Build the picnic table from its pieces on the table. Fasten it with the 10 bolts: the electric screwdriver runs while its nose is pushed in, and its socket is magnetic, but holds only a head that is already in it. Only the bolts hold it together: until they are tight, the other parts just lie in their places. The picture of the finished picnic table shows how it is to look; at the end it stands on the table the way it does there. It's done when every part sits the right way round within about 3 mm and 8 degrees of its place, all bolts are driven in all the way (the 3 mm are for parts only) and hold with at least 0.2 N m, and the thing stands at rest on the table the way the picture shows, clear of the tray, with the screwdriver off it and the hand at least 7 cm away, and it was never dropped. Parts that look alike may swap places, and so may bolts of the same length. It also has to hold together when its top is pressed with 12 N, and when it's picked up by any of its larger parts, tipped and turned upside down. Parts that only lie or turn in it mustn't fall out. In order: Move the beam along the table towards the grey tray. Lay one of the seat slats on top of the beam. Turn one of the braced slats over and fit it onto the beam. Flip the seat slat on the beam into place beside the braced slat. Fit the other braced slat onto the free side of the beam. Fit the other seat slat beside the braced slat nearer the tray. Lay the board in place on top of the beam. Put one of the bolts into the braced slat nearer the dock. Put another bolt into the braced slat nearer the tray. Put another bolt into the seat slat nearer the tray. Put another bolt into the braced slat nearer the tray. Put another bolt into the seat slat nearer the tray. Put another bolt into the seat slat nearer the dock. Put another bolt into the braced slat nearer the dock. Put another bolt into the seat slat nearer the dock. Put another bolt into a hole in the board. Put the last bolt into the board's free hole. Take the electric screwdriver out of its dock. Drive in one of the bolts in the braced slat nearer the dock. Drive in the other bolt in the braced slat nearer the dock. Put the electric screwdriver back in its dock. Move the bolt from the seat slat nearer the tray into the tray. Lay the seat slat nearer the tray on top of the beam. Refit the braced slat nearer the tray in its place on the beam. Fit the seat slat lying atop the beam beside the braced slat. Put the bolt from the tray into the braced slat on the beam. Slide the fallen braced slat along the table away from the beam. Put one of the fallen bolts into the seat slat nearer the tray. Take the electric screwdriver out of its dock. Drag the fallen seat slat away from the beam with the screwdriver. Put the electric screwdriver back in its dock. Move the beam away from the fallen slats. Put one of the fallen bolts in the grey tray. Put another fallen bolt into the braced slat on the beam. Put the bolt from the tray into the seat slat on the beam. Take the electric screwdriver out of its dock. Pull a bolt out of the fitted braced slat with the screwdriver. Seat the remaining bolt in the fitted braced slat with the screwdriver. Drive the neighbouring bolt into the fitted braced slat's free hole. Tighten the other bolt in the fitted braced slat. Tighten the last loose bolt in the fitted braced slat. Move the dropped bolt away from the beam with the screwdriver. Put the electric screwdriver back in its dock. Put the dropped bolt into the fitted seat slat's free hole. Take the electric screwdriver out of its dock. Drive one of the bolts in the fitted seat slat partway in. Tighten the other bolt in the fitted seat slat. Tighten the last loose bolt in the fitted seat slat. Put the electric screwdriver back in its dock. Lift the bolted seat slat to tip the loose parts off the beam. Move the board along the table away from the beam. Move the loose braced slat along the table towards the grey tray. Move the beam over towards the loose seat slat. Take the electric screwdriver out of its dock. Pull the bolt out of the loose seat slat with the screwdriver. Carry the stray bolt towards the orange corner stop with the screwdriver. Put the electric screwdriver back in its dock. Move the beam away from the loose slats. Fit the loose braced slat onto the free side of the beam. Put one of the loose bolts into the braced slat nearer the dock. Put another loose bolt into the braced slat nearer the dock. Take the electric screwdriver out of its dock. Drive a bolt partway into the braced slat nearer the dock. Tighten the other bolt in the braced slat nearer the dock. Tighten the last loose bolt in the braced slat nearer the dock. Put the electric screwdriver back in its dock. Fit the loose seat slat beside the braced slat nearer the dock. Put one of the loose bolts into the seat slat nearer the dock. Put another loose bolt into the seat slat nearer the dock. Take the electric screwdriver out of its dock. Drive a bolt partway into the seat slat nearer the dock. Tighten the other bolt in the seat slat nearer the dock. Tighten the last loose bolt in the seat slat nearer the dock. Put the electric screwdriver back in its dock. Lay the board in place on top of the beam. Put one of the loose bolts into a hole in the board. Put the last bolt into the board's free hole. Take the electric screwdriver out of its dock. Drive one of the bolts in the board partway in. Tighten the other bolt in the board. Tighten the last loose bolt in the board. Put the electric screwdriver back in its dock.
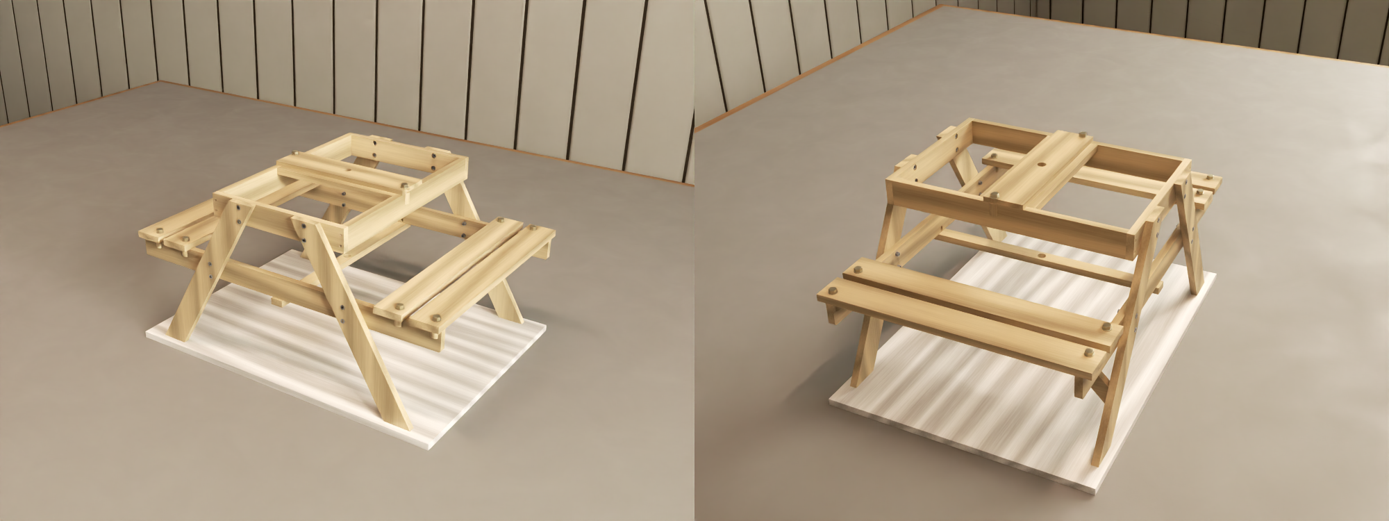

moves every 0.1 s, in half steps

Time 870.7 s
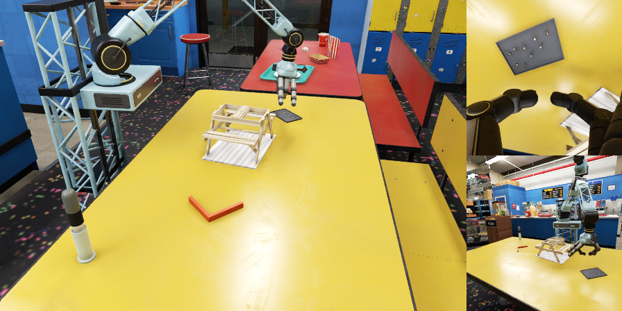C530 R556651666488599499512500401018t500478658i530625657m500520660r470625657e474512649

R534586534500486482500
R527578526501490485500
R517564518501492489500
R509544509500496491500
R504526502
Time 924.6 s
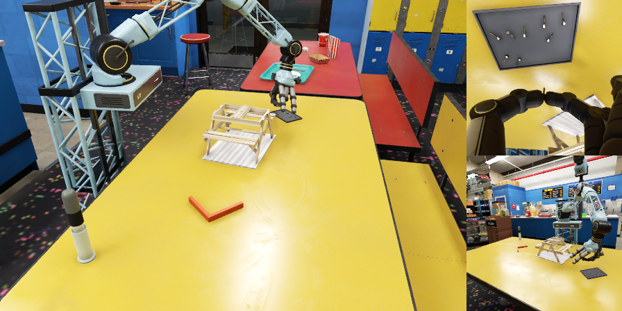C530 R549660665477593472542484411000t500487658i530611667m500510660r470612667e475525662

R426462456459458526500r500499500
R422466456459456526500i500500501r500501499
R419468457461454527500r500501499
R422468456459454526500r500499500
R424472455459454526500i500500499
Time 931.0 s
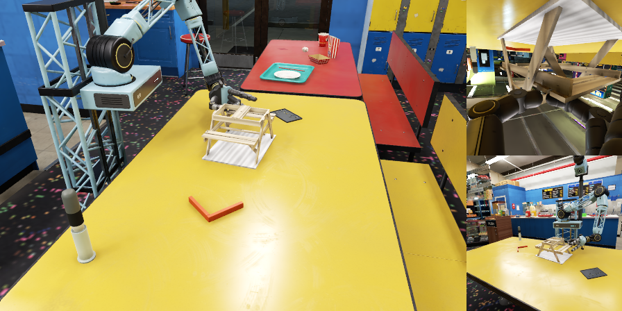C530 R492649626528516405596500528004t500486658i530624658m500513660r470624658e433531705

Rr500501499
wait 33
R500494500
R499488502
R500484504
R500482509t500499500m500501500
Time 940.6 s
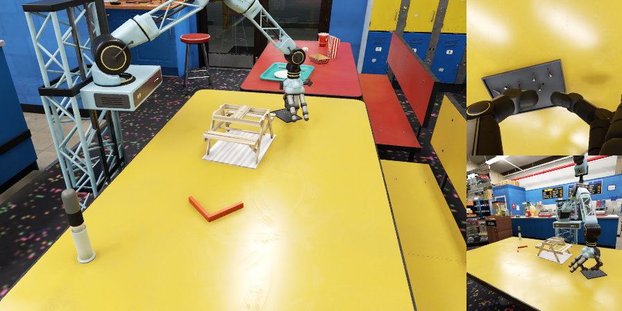C530 R569671668500600499522499402018t500479658i530624657m500520660r470624657e482527651

R497520501
R497526501
R498526499501500498500
R498520499
R499510497
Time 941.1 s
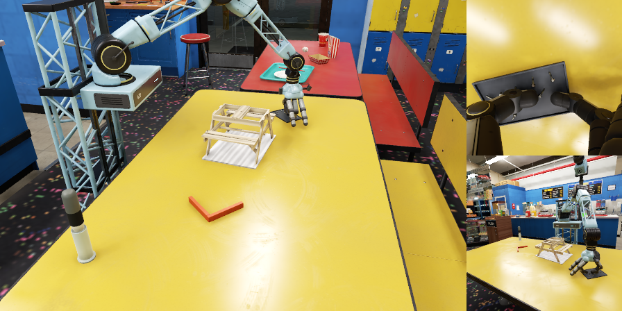C530 R569677668501600499522499402018t500479658i530624657m500520660r470624657e483530651

R502502492
R504500488
R503502486
R503500486
R503500486
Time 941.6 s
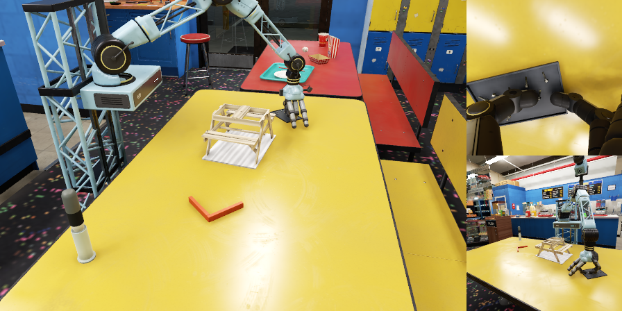C530 R569677666501600499522499402017t500479658i530624657m500519660r470624657e484531650

R504498488
R501496494
R498492499t500504500m500499501
R495488502t500506500m500496500
R494482499t500506500m500495500
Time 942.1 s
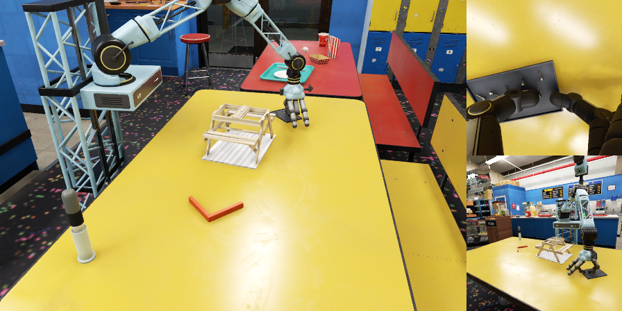C530 R569676664501600499522499402013t500481658i530624657m500518660r470624657e484529649

R491474495m500495500
R489470494t500502499i500499501m500496498r500499501
R490474497t500506496i500493506m500489494r500494505
R492486498t500510494m500484491r500493506
Rt500508496i500492506m500488494r500492506
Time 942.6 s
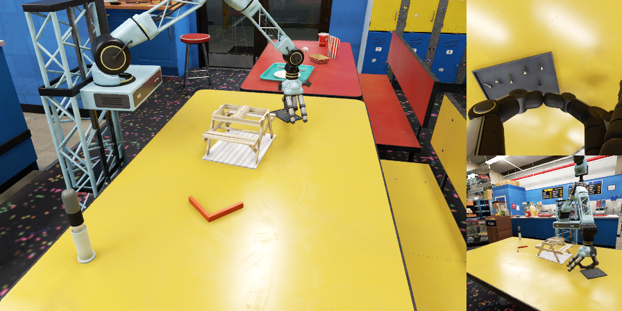C530 R567670664501600499522499402000t500488655i530620661m500507656r470620661e481523648

Rt500497502i500505496m500506504r500505496
Rt500497503
Rt500497502
Rr500502498
Rm500501501
hold
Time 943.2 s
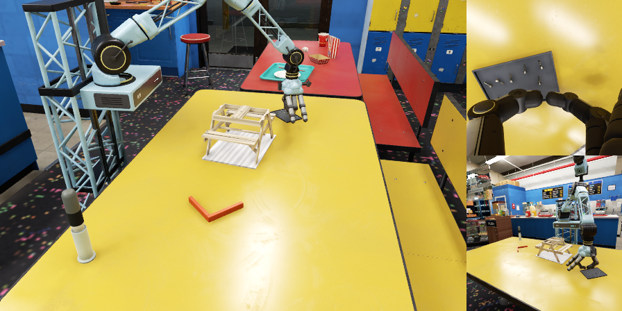C530 R567669663501600499522499402004t500486658i530625657m500513660r470624657e481523648

hold
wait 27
R500496500500496504500
R499494502498490508500
R503494504494482511500
R501496507492476516500
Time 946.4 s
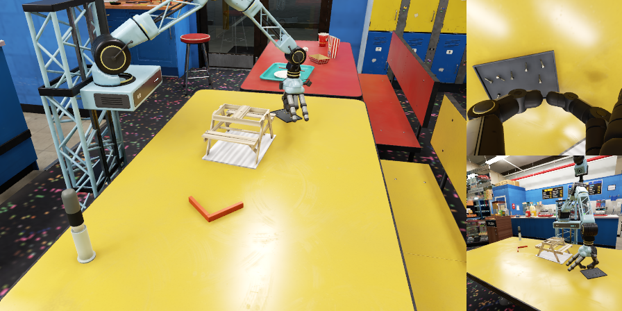C530 R567669664497600498527499404004t500485658i530625657m500513660r470625657e482525648

R501500507492476516500
R501506507492480514500
R502508505495488509500
R501510503
R500506500499498502500
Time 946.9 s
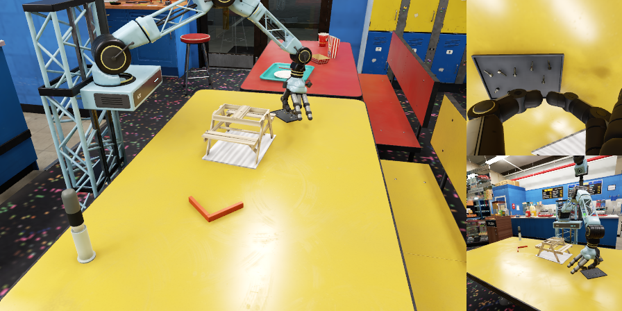C530 R567670665487599490543497410004t500485658i530625657m500513660r470625657e485533650

hold
hold
hold
hold
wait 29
R502504501
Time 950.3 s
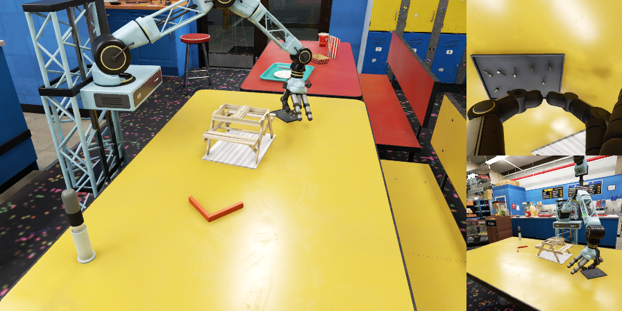C530 R567670665486599490544497410004t500485658i530625657m500513660r470625657e485534650

R504514502500502500500
R505524503
R505528503501502498500
R501524503501502498500
R500516500
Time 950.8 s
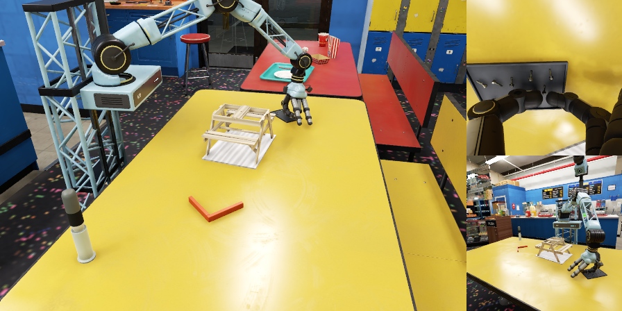C530 R568676666487599490542497409004t500485658i530625657m500513660r470625657e487538651

R500508500
R498504499500500500500
R498500499
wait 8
R500500500
R502502501
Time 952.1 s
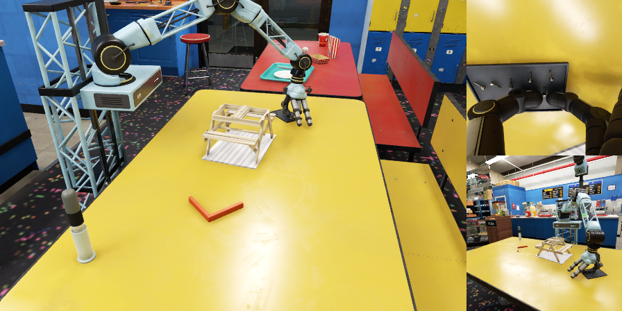C530 R568677666487599490542497409004t500485658i530625657m500513660r470625657e487539651

hold
hold
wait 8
Rt500503500m500496500
Rt500505500m500495500
Rm500495500
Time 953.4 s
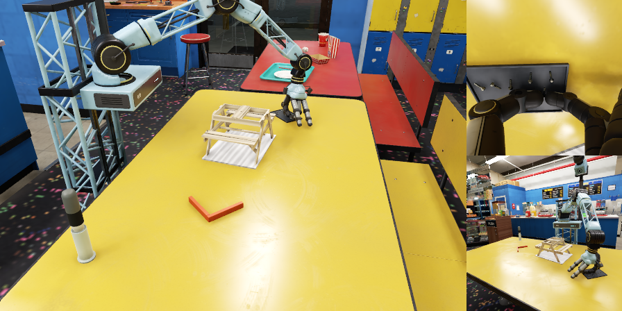C530 R568677666487599490542497409000t500487658i530625657m500510660r470625657e487539651

Rt500499500m500499499
Rt500499499i500499501r500498502
Ri500498502r500497503
R501498498r500496503
R500494500t500501500m500499500
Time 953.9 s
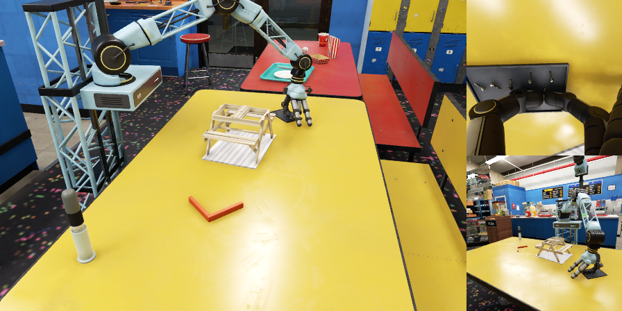C530 R568677666487599490542497409000t500487658i530623658m500510660r470622659e487539651

R500488500i500499501r500498501
R500482500i500499501r500499501
R500478500
R498478499
R498482499
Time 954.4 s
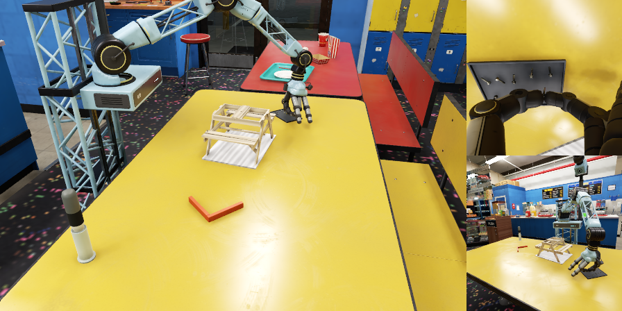C530 R568673666487599490542497409000t500487658i530622659m500510660r470620661e486536651

hold
hold
hold
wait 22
R498498499t500502499i500499501m500498499r500499501
R495492497499498502500i500498502r500496503
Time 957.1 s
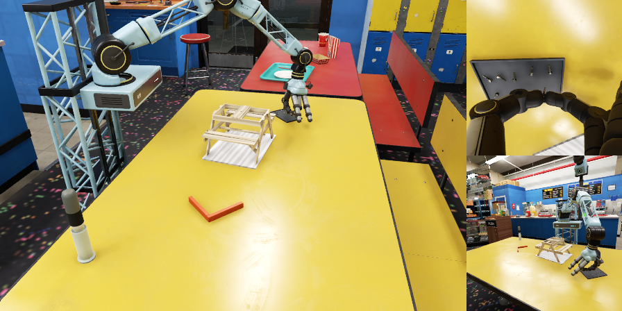C530 R568671666487599490542497409000t500487658i530622660m500510660r470619661e486535651

R488484493495494504500i500497503m500497499r500494504
R473476488488488510500i500497503r500495504
R455472483481482515500i500497502r500496503
R440472477474474520500i500498501r500497502e480490533
R427474472469468524500i500498501r500497502
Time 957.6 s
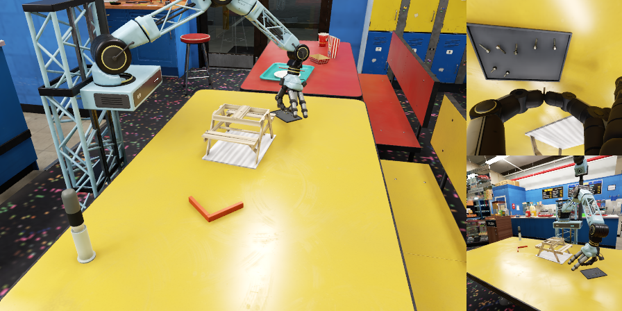C530 R558665662479595475555491417000t500487658i530617664m500510660r470612667e482532655

R421474469466466525500i500495503
R421472469463466526500i500494504
R421472469463466526500
R421472469463468526500
R418470467462468525500
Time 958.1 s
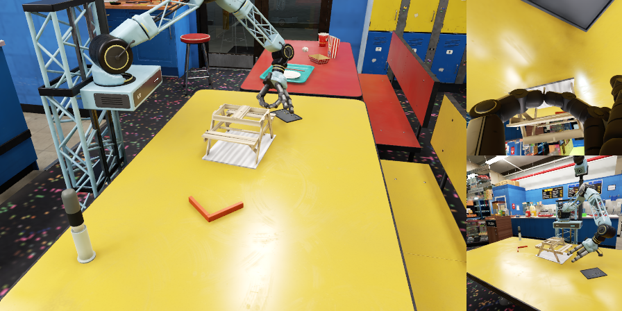C530 R539659653473579445578484439000t500487658i530611667m500510660r470611668e473528668

R416470466462466525500
R416472466462466525500
R418472467463468523500
R416474466461468522500
R414474465461468522500
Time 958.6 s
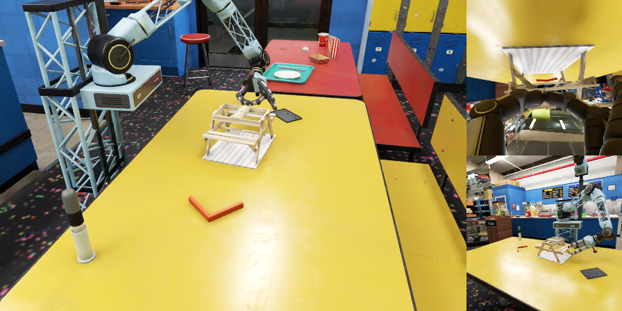C530 R515649642482547413596488474000t500487658i530611668m500510660r470611668e459526683

R414476465462468520500m500498499e444504554
R418478467463470519500
R432488470469476515500
R451498478478482511500
R472508485485490508500
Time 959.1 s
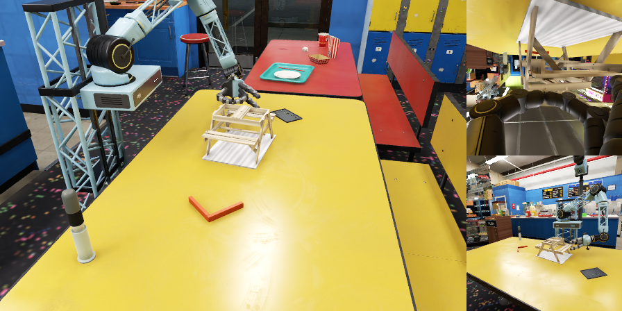C530 R497645634501519402600499501000t500487658i530611668m500510660r470611668e446527695

R486514492491496504500
R495516497
R497510501
hold
R500502500
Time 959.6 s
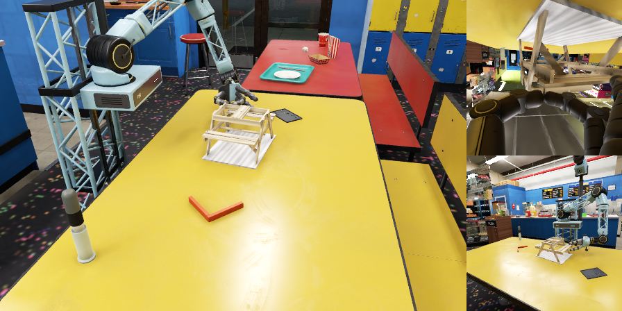C530 R495647633502515401600501502000t500487658i530611668m500510660r470611668e446531698

hold
hold
Rt500502498
hold
hold
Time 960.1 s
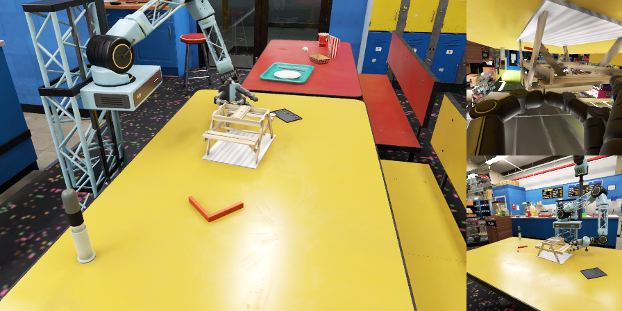C530 R495647633502515401600501502000t500487658i530611668m500510660r470611668e446531698

hold
Rt500502499
hold
hold
hold
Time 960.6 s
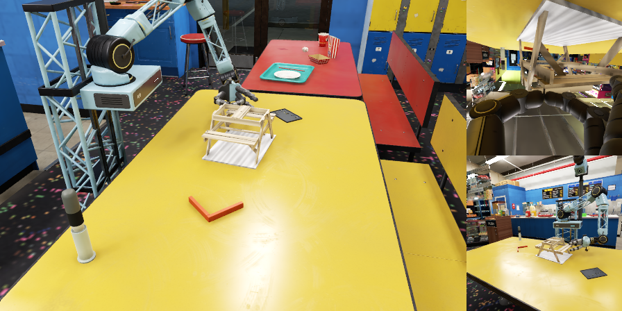C530 R495647633502515401600501502000t500487658i530611668m500510660r470611668e446531698

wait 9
R503502499
R503504499
R500506500
hold
R500502500
